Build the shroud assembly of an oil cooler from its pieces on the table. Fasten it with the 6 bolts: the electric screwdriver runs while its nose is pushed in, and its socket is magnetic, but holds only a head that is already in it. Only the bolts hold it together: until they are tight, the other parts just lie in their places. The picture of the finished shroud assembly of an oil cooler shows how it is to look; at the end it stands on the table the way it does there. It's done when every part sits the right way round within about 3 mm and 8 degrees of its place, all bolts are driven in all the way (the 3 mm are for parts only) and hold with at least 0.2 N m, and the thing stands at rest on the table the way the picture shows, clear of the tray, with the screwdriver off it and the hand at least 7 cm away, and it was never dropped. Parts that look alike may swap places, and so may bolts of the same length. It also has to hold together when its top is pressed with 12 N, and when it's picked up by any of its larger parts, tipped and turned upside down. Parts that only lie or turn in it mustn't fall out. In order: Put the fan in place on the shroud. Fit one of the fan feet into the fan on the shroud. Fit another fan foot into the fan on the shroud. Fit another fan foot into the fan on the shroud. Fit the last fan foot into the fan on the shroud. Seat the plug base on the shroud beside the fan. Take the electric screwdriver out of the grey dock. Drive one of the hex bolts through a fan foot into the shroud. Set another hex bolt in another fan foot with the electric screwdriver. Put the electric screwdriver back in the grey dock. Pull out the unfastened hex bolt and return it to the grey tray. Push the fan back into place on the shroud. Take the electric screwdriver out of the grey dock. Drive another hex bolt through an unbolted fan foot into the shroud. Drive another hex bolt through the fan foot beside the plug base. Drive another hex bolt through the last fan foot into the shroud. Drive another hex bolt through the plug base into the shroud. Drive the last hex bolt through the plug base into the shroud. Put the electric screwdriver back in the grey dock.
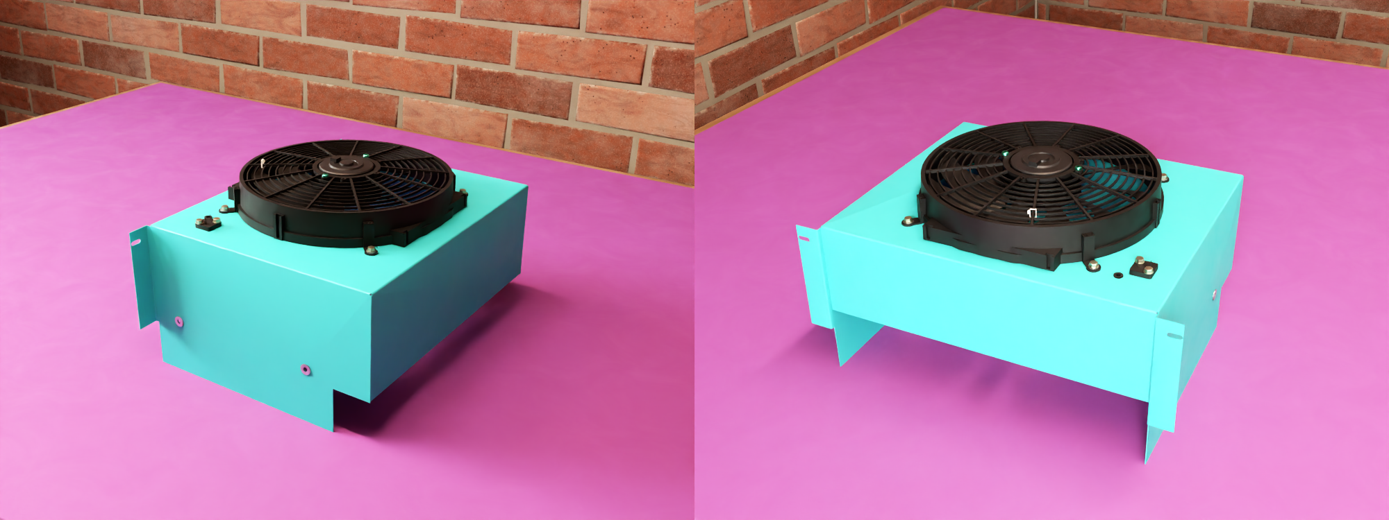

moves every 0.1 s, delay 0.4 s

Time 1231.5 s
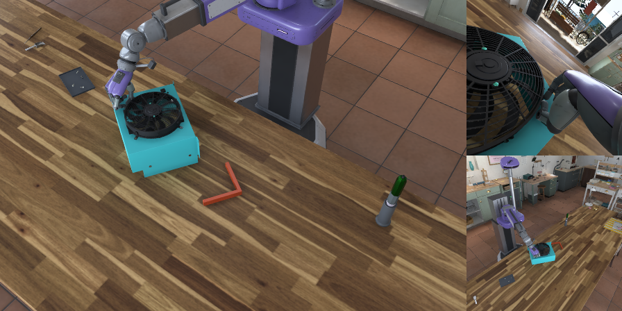C550 R404801554506600495440499420000t518539603i520556602m506533580r492530572l483531564e435749596

Rt501505498m501499496r500500496l500500498
Rt501506498i500498499m500500497r500500496
Rm500500497l500501499
Rr500500497l500501499
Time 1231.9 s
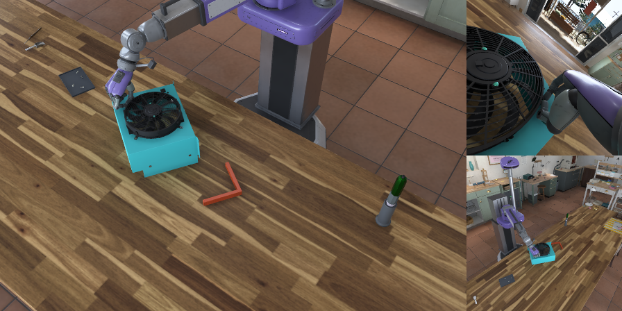C550 R404801555506600495440499420000t518540603i520553601m507532575r492529568l484530560e435749596

Rm500501498
hold
Rm500501501r500501500l500500501
Rm500500503r500501501l500500502
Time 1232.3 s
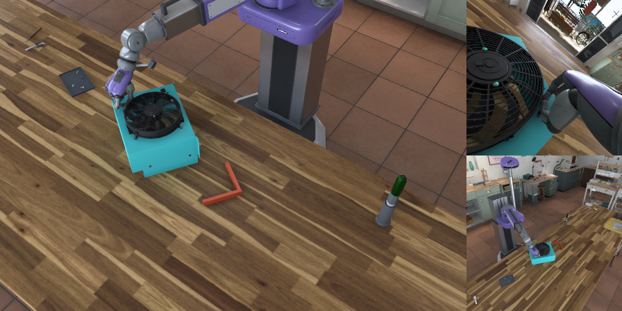C550 R404801555506600494440499420000t518541604i520551601m507532571r492529564l484531558e436749596

Rm500500503r500501502l500500503
Rm500500502r500500502
hold
Rm500500501
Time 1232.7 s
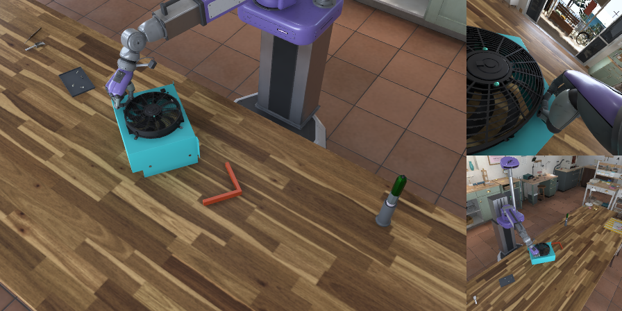C550 R404801555506600494440499420000t518541603i520551601m507533572r492529564l483531558e436749596

hold
hold
hold
hold
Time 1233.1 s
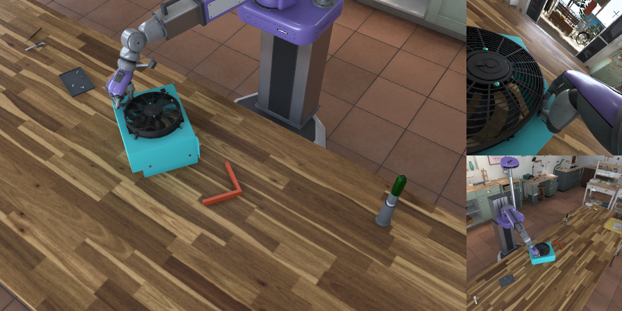C550 R405801555506600494440499420000t518541604i520551601m507533574r492529566l483531560e436749596

hold
hold
hold
hold
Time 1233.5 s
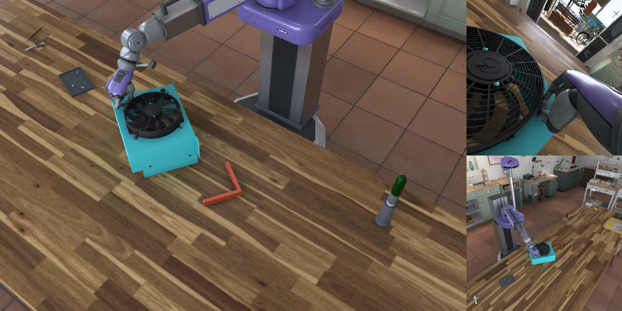C550 R405801555506600494440499420000t518541604i520551601m507533574r492529566l483531560e436749596

hold
hold
hold
hold
hold
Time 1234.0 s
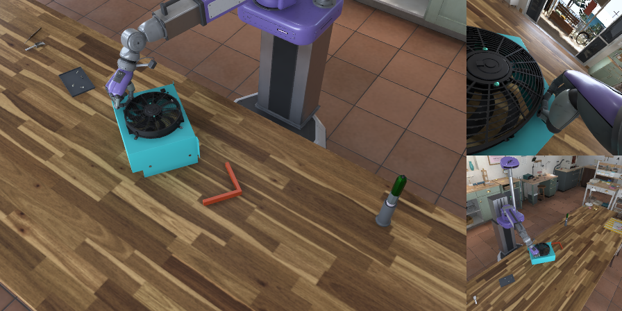C550 R404801555506600494440499420000t518541604i520551601m507533574r492529566l483531560e436749596

hold
hold
hold
hold
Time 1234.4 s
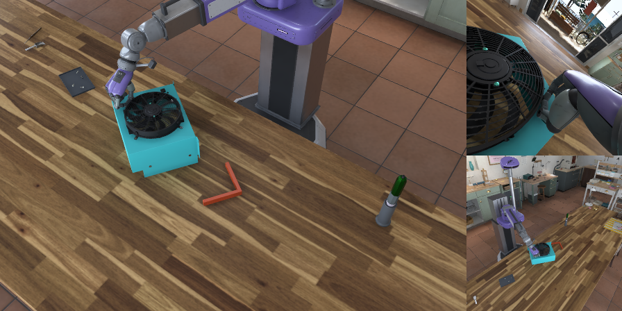C550 R404801555506600494440499420000t518541604i520551601m507533574r492529566l483531560e436749596

hold
hold
hold
hold
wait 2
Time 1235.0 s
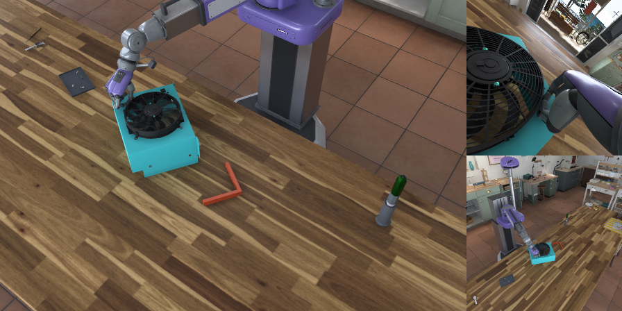C550 R404801555506600494440499420000t518541604i520551601m507533574r492529566l483531560e436749596

hold
hold
hold
hold
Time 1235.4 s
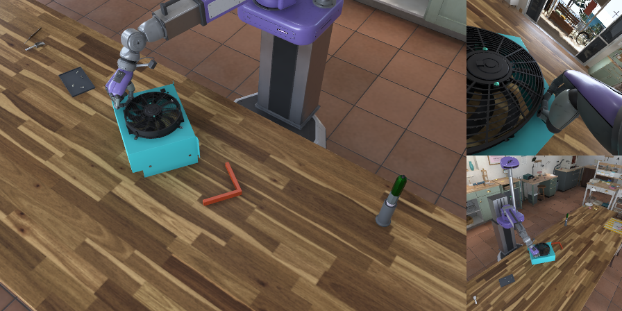C550 R405801555506600494440499420000t518541604i520551601m507533574r492529566l483531560e436749596

hold
hold
hold
hold
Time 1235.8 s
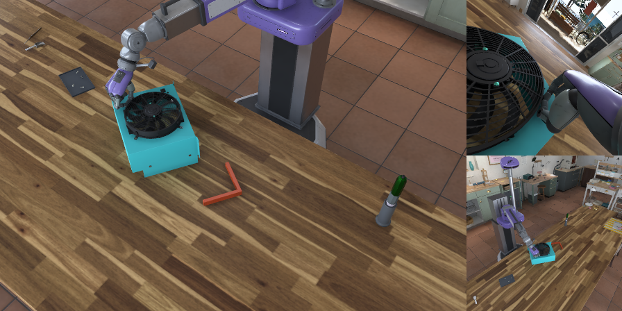C550 R405801555506600494440499420000t518541604i520551601m507533574r492529566l483531560e436749596

hold
hold
hold
hold
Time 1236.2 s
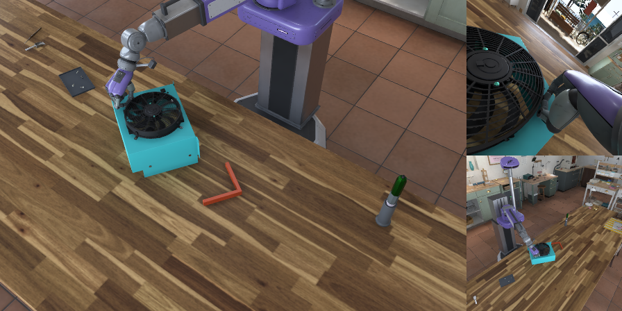C550 R405801555506600494440499420000t518541604i520551601m507533574r492529566l483531560e436749596

hold
hold
Rt500503498i500500501m500501502r500500502l500500502
Rt499500499i499504502m500502507r500500505
Rt499496501i498508503m499503510r500500507l499501508
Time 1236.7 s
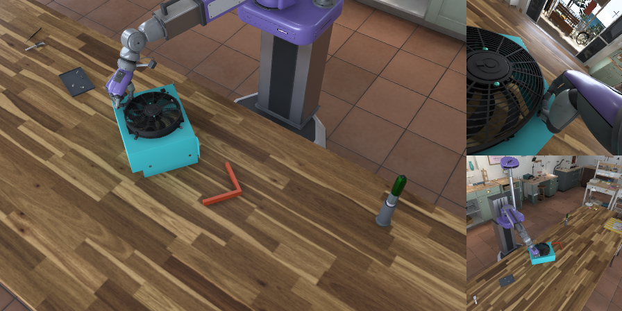C550 R405801555506600494440499420000t518541604i520551601m507533574r492529566l483531560e436749596

Rt499495500i498508503m499503510r499502510l499501509
Rt500495501i499506502
Rt500497501i500501501
Rt500497500i500503500
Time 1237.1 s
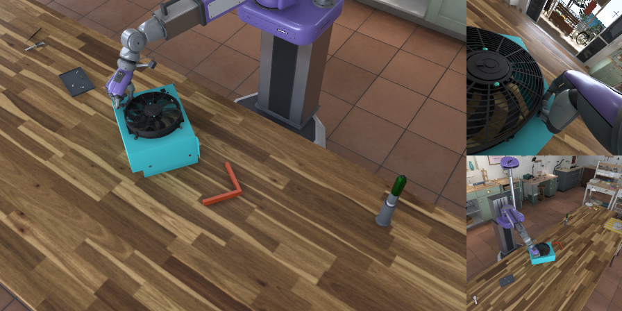C550 R404801554506600494440499420000t518540603i519555602m507534580r492529570l483531563e436749596

Rt500496500i499504501
hold
hold
Ri500501500
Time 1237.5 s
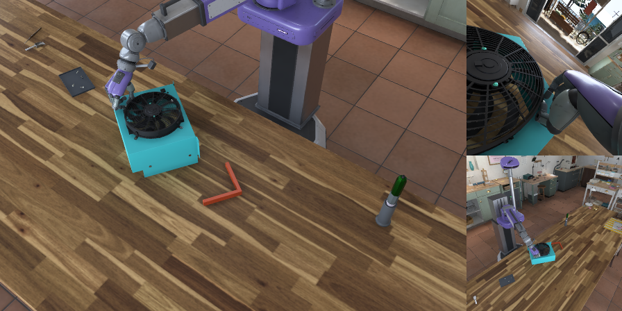C550 R404801554506600495440499420000t518535604i519560604m506536586r491531578l482532570e435749596

hold
R501498501
hold
hold
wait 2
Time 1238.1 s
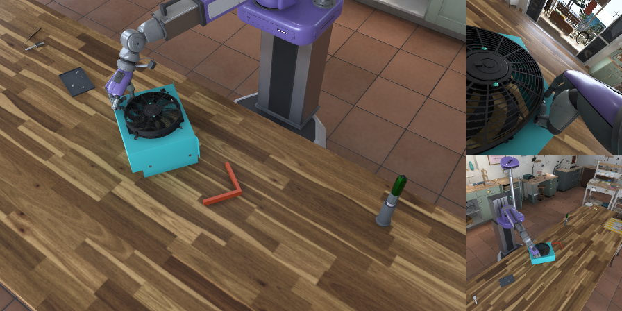C550 R404801554506600495440499420004t518532604i518564605m506536587r491531578l482532570e435749596

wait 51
R500499501497500502500
R500499501494499504500
R500498501492499505500
R500498501491499505500
R501497501490500506500
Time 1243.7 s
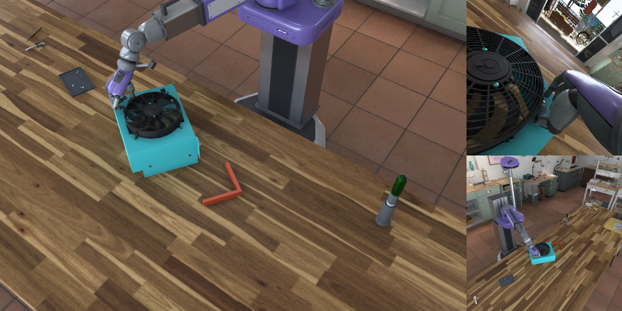C550 R404801554505600493440498420004t518532604i518564605m506536587r491531578l482532570e436749597

R501498501490500506500
R501498501490499506500
R501498501490499505500
R501499501490499505500
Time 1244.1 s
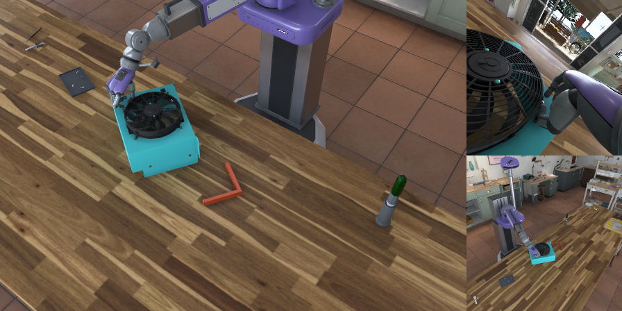C550 R404800554498598481442483420004t518532604i518564605m506536587r491531578l482532570e439752602

R501500501491500505500
R500501501494500503500
hold
hold
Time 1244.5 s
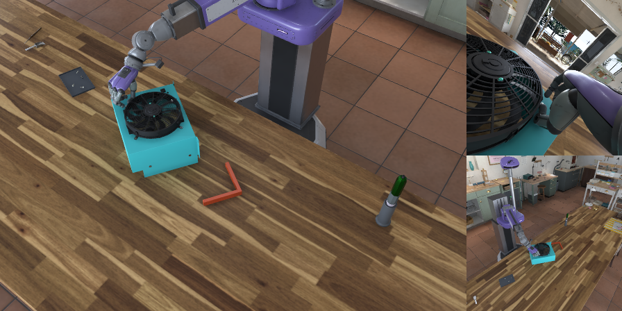C550 R404799554490594468445468423004t518532604i518564605m506536587r491531578l482532570e442757607

hold
hold
hold
Rt499499501
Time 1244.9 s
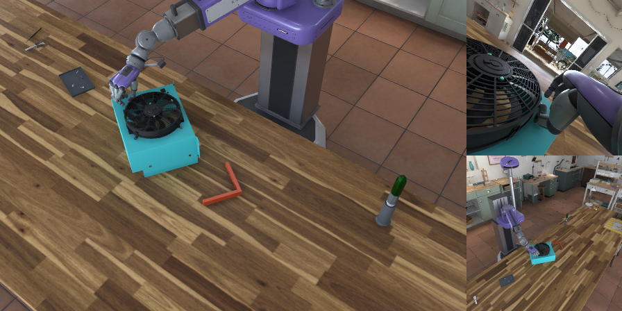C550 R404799554488592463446463425003t518532604i518564605m506536587r491531578l482532570e443758608

hold
Rt499498501
hold
hold
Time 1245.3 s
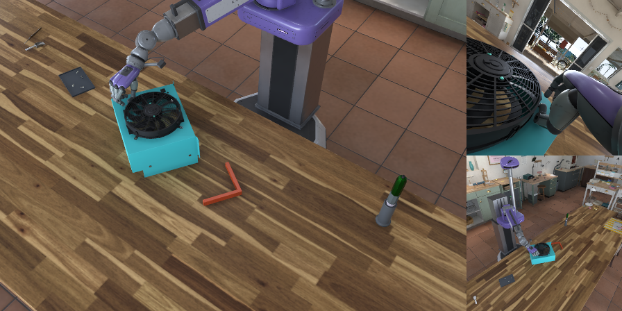C550 R404799554488592463446463425003t518532604i518564605m506536587r491531578l482532570e443758608

hold
hold
Rt498498501
hold
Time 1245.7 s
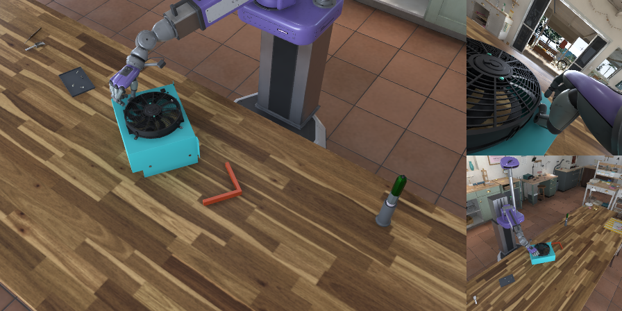C550 R404798554488592463446463425003t518532604i518564605m506536587r491531578l482532570e443758608

hold
hold
hold
Rt499497501
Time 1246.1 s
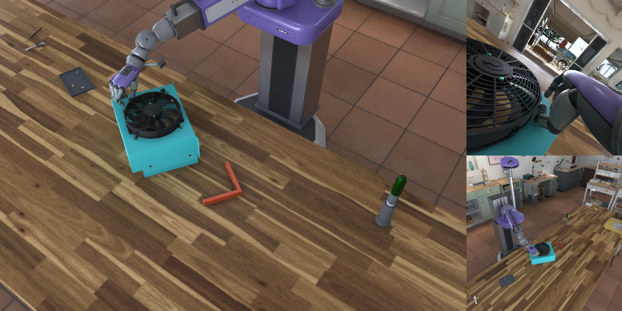C550 R404798554488592463446463425003t518532604i518564605m506536587r491531578l482532570e443758608

hold
Rt498497501
hold
hold
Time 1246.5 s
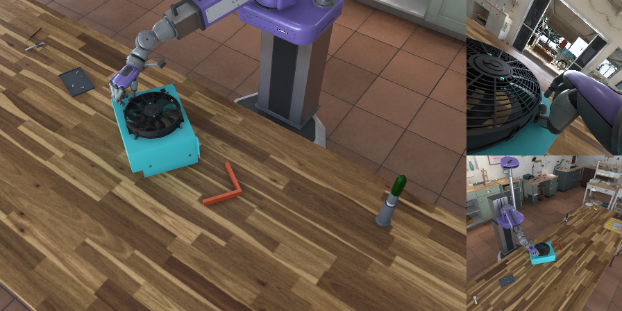C550 R404798554488592463445463425003t518532604i518564605m506536587r491531578l482532570e443758608

hold
hold
hold
R500505499499499501500
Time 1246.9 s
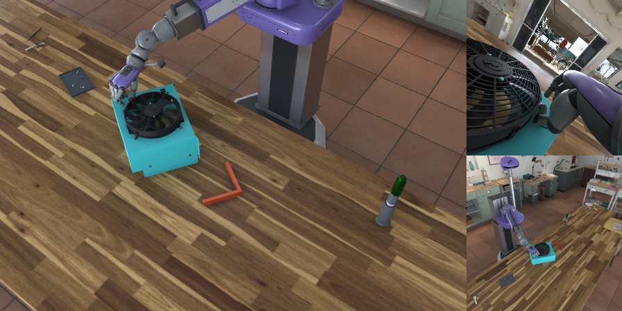C550 R404798554488592463445463425003t518532604i518564605m506536587r491531578l482532570e443758608

R499506499
R499507499
R499507499499500501500t499496502
Rt498496502
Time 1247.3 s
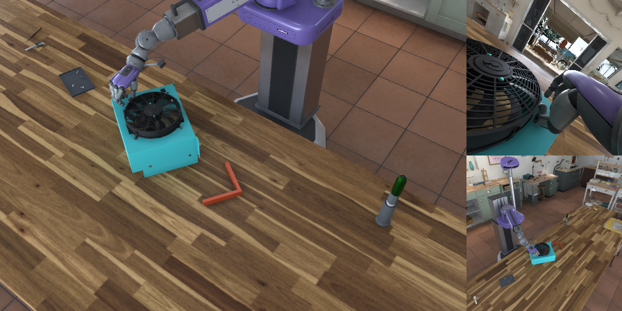C550 R404798554488592463446463425003t517532604i518564605m506536587r491531578l482532570e443758608

hold
Rt498495502
hold
hold
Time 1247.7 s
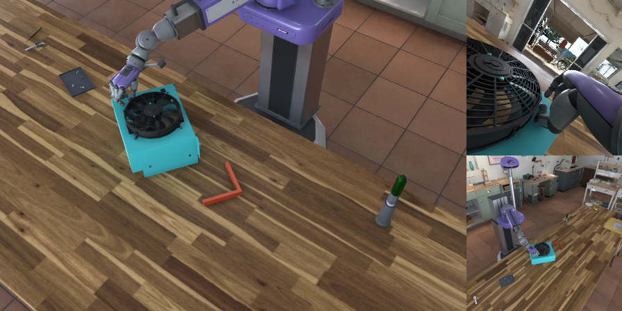C550 R404799554488592464445463425003t518533603i518564605m506536587r491531578l482532570e443758608

hold
Rt498494502
hold
hold
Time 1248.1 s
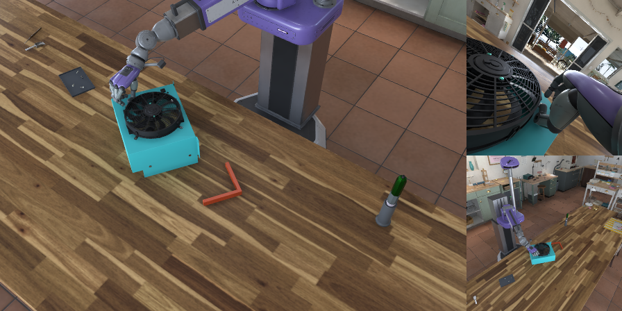C550 R404798554488592464445463425003t518532603i518564605m506536587r491531578l482532570e443758608

Rt498494502
Rt498494501
hold
Rt498494501
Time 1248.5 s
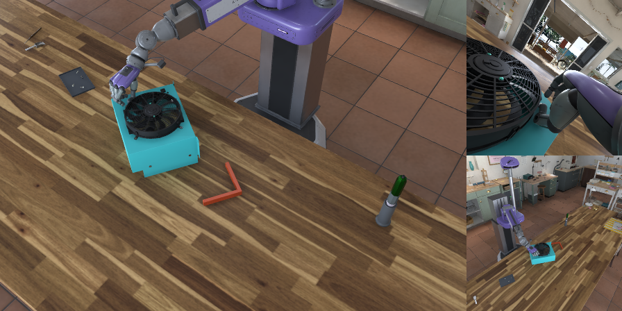C550 R404798554488592464445463425003t518532603i518564605m506536587r491531578l482532570e443758608

hold
Rt498494501
hold
Rt498493502
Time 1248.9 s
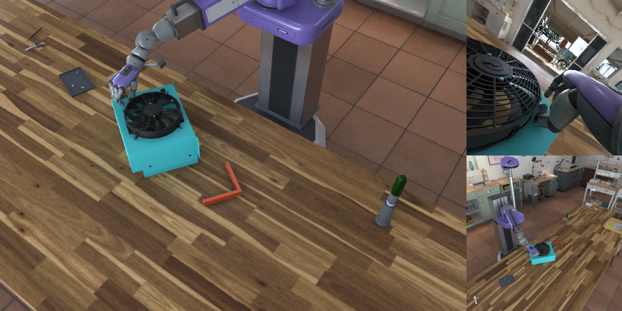C550 R404798554488592464445463425003t518532602i518564605m506536587r491531578l482532570e443758608

Rt498492502
hold
Rt498491502
R500508499t499491502
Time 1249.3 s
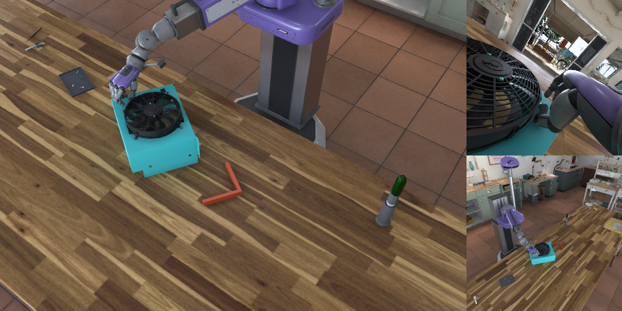C550 R404798554488592464445463425003t518532600i518564605m506536587r491531578l482532570e443758608

hold
hold
Rt500490502
hold
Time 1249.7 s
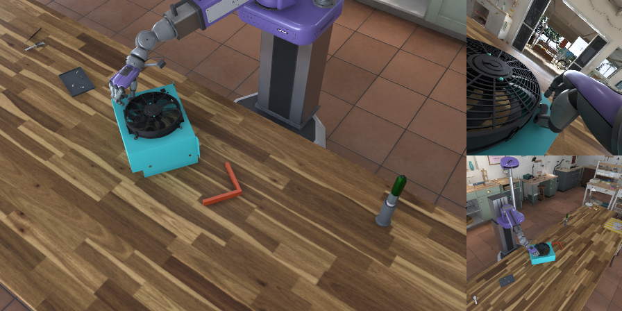C550 R404798554488592464445463425003t517532600i518564605m506536587r491531578l482532570e443758608

hold
Rt501490502
hold
hold
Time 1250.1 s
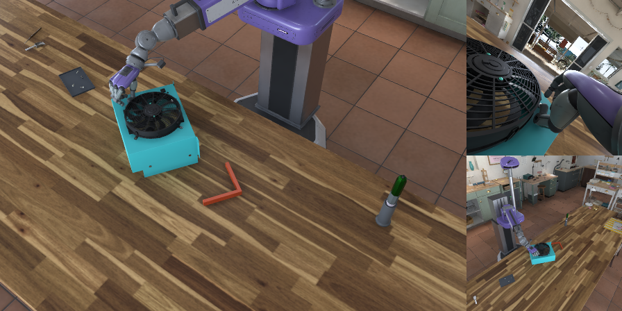C550 R404798554488593464445464425003t518532600i518564605m506536587r491531578l482532570e443758608

Rt502490502
hold
hold
hold
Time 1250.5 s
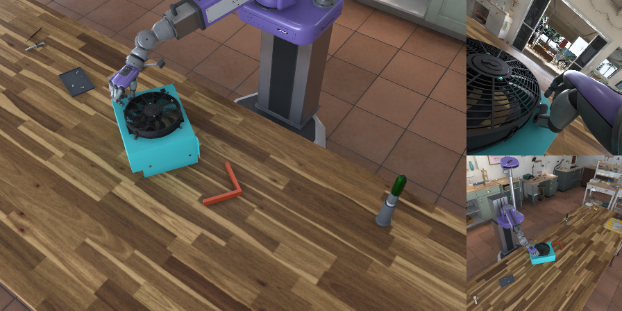C550 R404798554488593464445464425004t518532600i518564605m506536587r491531578l482532570e443758608

Rt502490502
hold
hold
hold
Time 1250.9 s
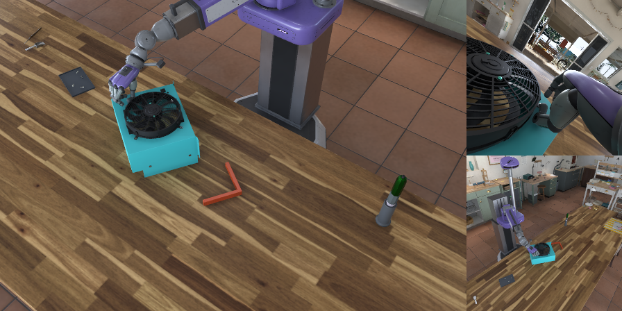C550 R404798554488593464446464424004t519532600i518564605m506536587r491531578l482532570e443758608

R502507498t503490502
R502505498
R502505498500499500500
R502506498502500499500
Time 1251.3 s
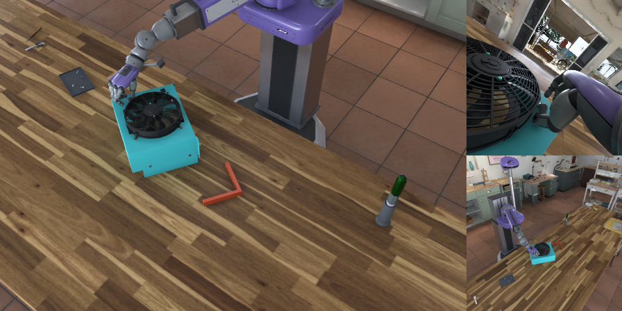C550 R404798554488593464446464424004t519532600i518564605m506536587r491531578l482532570e443758608

R501507499505500498500
R501507499507500497500
R501507499508500496500
R501507499507500496500t499493501
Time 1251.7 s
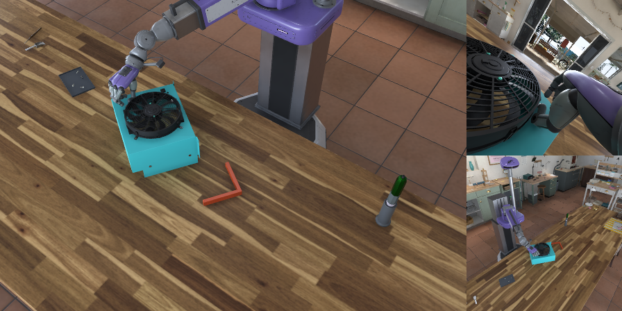C550 R404799554489594466445466423006t521530601i518564605m506536587r491531578l482532570e442757607

R500507500506500497500
R500507500504500499500t498494501
R500507500502500500500
hold
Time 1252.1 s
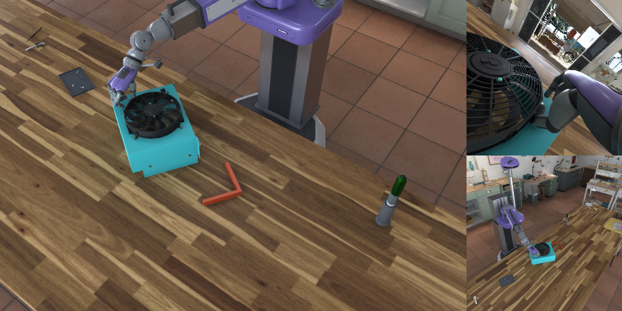C550 R404800553495597477444478420007t521528602i518564605m506536587r491531578l482532570e440754603

Rt497497500
hold
Rt496497500
hold
